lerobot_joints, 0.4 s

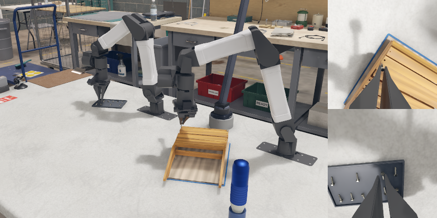R joints -78 7 116 54 90 67, 159 -569 35, 1 -4 -100, 58 -82 4, 9. L joints 56 18 90 70 90 102, 230 -32 93, 2 -3 -100, -72 69 -4, 6. Camera 1151 657 618, -71 -59 -38, -64 77 -2
{"right_j1.pos": -78.0, "right_j2.pos": 7.5, "right_j3.pos": 116.5, "right_j4.pos": 53.8, "right_j5.pos": 89.7, "right_j6.pos": 66.8, "right_grip.pos": 12, "left_j1.pos": 56.2, "left_j2.pos": 17.8, "left_j3.pos": 90.4, "left_j4.pos": 69.8, "left_j5.pos": 90.0, "left_j6.pos": 102.2, "left_grip.pos": 8}

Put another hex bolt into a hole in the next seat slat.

{"right_j1.pos": -80.2, "right_j2.pos": 9.3, "right_j3.pos": 116.6, "right_j4.pos": 52.2, "right_j5.pos": 90.2, "right_j6.pos": 66.8, "right_grip.pos": 12, "left_j1.pos": 56.2, "left_j2.pos": 17.7, "left_j3.pos": 90.6, "left_j4.pos": 69.4, "left_j5.pos": 90.0, "left_j6.pos": 102.3, "left_grip.pos": 3}
